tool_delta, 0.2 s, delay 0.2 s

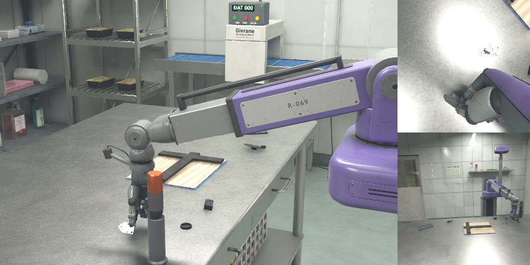R -173 625 1303, -20 79 -58, 26 62 74, 0, tips 16 43 122, 17 56 121, 6 37 83, -8 28 68, -16 31 58. Base. Camera 652, 0 28 96, 100 1 0

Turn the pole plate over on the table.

R502500498481483475500t501515494i501492498m501498496r500500496l500500499 B500500500
